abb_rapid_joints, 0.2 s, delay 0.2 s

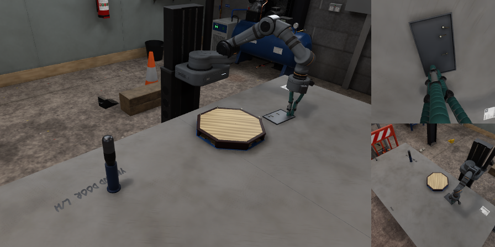R joints -55 51 47 80 -18 63 53, 590 156 18, 0 -1 -100, -91 -41 1, 8. Torso joints 634. Base. Camera 1182 -1118 715, -63 58 -52, 66 75 4
MoveAbsJ [-55.2,51.2,46.9,79.5,-17.5,62.9,53.3], vmax, fine, tool0;
g_MoveTo 7.9;
Set_torso [634.5];
Set_base [0.0,0.0,0.0];

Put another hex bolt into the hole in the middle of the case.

MoveAbsJ [-55.2,51.0,46.7,79.6,-17.5,63.1,53.4], vmax, fine, tool0;
g_MoveTo 7.8;
